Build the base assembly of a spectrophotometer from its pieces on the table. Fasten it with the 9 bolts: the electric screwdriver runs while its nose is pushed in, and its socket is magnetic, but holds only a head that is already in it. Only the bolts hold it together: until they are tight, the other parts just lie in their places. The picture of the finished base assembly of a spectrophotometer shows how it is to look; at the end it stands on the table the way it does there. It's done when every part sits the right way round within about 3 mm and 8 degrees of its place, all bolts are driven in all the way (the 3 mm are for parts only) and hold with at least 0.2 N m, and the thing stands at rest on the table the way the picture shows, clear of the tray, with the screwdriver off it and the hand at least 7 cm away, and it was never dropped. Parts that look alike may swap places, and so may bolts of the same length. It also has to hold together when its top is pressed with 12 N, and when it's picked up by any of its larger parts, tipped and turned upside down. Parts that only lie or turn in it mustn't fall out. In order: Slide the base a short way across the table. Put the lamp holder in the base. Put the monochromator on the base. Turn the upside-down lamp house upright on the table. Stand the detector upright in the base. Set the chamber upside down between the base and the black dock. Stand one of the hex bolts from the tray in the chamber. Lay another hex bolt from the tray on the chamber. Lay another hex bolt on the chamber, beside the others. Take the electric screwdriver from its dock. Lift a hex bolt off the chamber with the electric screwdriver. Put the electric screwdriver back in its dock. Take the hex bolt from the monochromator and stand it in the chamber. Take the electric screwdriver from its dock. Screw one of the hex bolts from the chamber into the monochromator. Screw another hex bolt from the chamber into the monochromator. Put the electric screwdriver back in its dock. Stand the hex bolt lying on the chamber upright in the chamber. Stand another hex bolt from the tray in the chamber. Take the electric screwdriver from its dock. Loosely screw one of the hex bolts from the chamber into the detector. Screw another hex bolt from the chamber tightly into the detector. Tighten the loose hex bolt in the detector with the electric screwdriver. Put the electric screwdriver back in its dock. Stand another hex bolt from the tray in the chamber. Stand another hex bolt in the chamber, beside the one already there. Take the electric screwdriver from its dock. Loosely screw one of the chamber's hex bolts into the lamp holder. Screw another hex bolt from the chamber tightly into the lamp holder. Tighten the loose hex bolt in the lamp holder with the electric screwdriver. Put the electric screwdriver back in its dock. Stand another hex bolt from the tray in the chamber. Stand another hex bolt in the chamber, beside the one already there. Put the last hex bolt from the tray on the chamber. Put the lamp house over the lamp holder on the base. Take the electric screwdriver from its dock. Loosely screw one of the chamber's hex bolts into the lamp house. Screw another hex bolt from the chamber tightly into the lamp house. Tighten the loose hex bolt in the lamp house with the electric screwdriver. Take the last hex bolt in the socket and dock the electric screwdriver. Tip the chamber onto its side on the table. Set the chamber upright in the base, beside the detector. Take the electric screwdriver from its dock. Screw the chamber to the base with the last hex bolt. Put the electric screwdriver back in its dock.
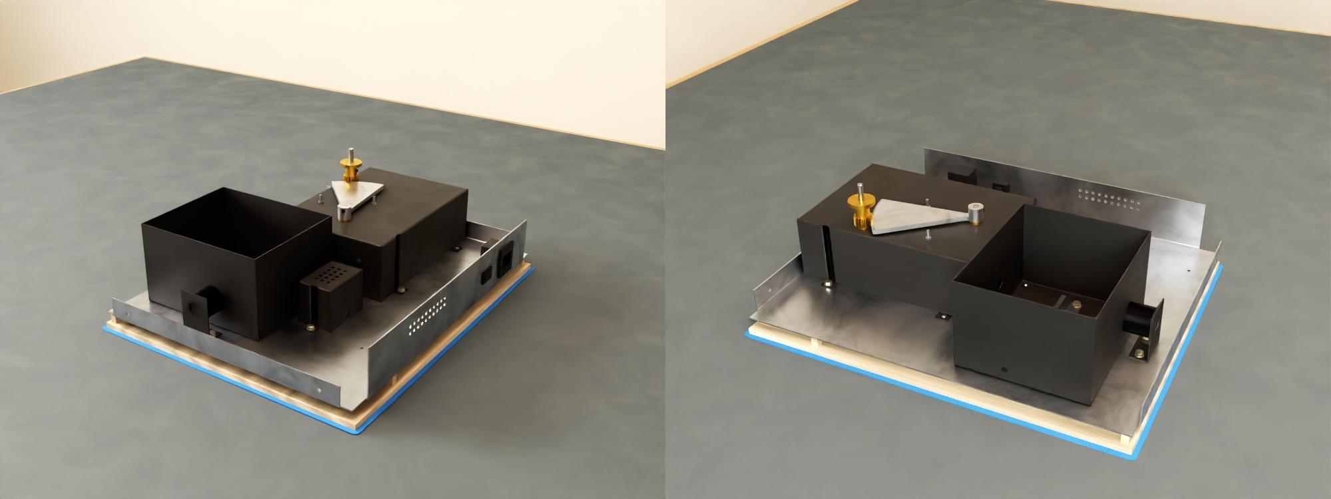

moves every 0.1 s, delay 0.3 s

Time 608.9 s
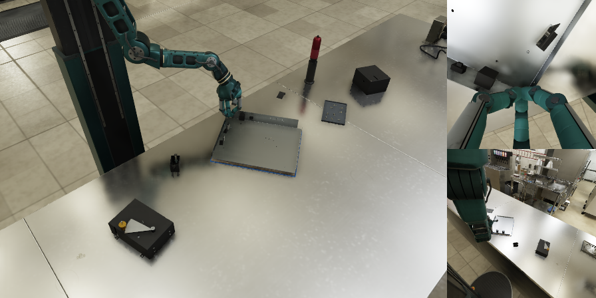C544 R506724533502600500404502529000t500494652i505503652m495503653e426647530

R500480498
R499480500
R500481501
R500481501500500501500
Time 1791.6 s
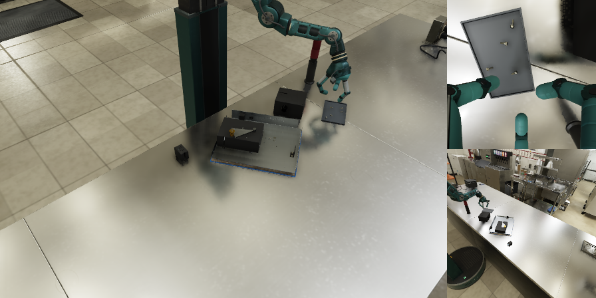C544 R616721556499600501451499587047t500461646i524514637m474515637e551647598

Rt500506499i497498500m504497500
Rt500505500m503498500
Rt500504500
Rt500506500
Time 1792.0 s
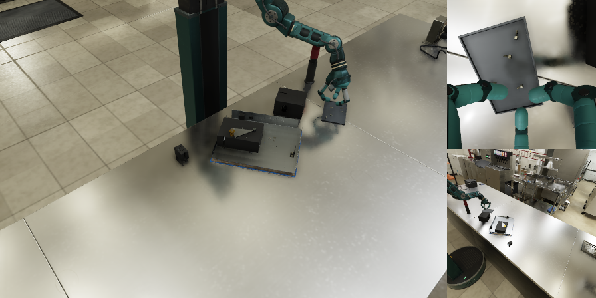C544 R617724554500600500454500589027t500473637i517510636m483510637e552645597

Rt500506500
Rt500505500
Rt500501499i497499499m502499498
Rt500503497i494497496m506497496
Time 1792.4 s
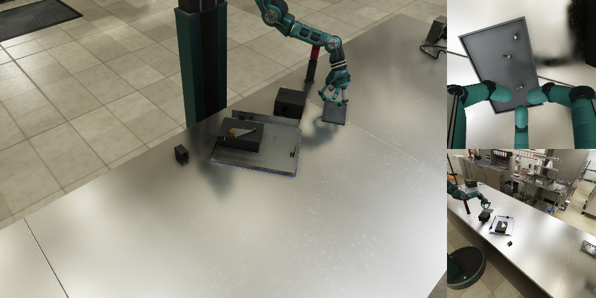C544 R616724554500600500454500589019t500479637i514508636m486508637e552645597

Rt500501500i501500500m499500500
Ri502501501m498501501
hold
hold
